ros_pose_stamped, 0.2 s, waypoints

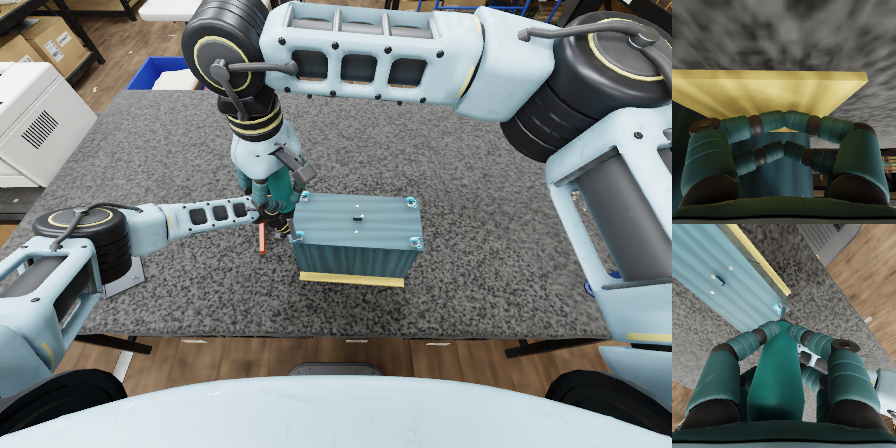R 387 90 1099, 4 0 -100, -70 71 -3, 5, tips 22 -11 128, 19 11 128, -19 4 126, -19 -8 127. L 463 21 773, -4 -66 -75, 100 -7 0, 0, tips 19 6 106, 19 -5 106, -19 -6 108, -19 6 108. Base. Head 0 58. Camera 120 0 1436, 53 0 -85, 0 -100 0
right_pose: {position: {x: 0.3868, y: 0.0903, z: 1.0988}, orientation: {x: -0.379, y: 0.925, z: -0.009, w: 0.016}}
right_gripper: {position: 0.0055}
right_thumb: {thumb_x: 0.0225, thumb_y: -0.0108, thumb_z: 0.1281}
right_index: {index_x: 0.0186, index_y: 0.0108, index_z: 0.1284}
right_middle: {middle_x: -0.0186, middle_y: 0.0039, middle_z: 0.1258}
right_ring: {ring_x: -0.0186, ring_y: -0.0082, ring_z: 0.1272}
left_pose: {position: {x: 0.4631, y: 0.0206, z: 0.7729}, orientation: {x: 0.682, y: 0.639, z: -0.259, w: 0.243}}
left_gripper: {position: 0.0000}
left_thumb: {thumb_x: 0.0186, thumb_y: 0.0058, thumb_z: 0.1061}
left_index: {index_x: 0.0186, index_y: -0.0054, index_z: 0.1060}
left_middle: {middle_x: -0.0186, middle_y: -0.0061, middle_z: 0.1077}
left_ring: {ring_x: -0.0186, ring_y: 0.0058, ring_z: 0.1078}
base: {forward: 0.0000, left: 0.0000, turn_left: 0.000}
head: {pan: 0.001, tilt: 1.013}

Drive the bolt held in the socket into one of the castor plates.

right_pose: {position: {x: 0.3879, y: 0.0907, z: 1.0966}, orientation: {x: -0.379, y: 0.925, z: -0.008, w: 0.014}}
right_gripper: {position: 0.0000}
right_thumb: {thumb_x: 0.0184, thumb_y: 0.0081, thumb_z: 0.1178}
right_index: {index_x: 0.0186, index_y: -0.0203, index_z: 0.1073}
right_middle: {middle_x: -0.0186, middle_y: -0.0198, middle_z: 0.1092}
right_ring: {ring_x: -0.0186, ring_y: 0.0183, ring_z: 0.1091}
left_pose: {position: {x: 0.4623, y: 0.0217, z: 0.7673}, orientation: {x: 0.680, y: 0.639, z: -0.263, w: 0.244}}
left_thumb: {thumb_x: 0.0186, thumb_y: 0.0042, thumb_z: 0.1065}
left_index: {index_x: 0.0186, index_y: -0.0015, index_z: 0.1049}
left_middle: {middle_x: -0.0186, middle_y: -0.0023, middle_z: 0.1048}
left_ring: {ring_x: -0.0186, ring_y: 0.0023, ring_z: 0.1048}
